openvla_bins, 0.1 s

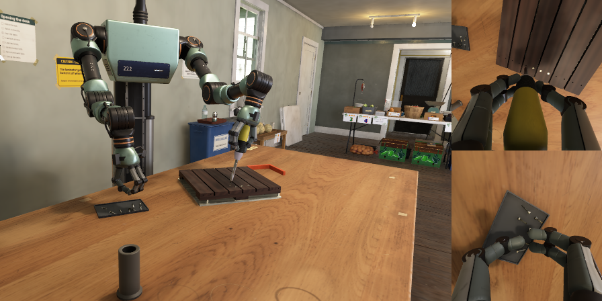R -297 135 992, 8 99 14, 88 0 -47, 5, tips 0 -12 129, 12 10 130, -12 10 131. L 51 -12 1119, -28 96 7, 77 18 61, 23, tips 0 21 145, 12 -18 146, -12 -21 146. Base. Camera 1168, 5 -98 -21

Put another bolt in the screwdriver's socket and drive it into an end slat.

128 134 131 128 135 130 11 128 128 128 128 128 128 128 128 128 126 129 129 128 128 128 17 128 128 128 128 128 128 128 128 128 128 128 128
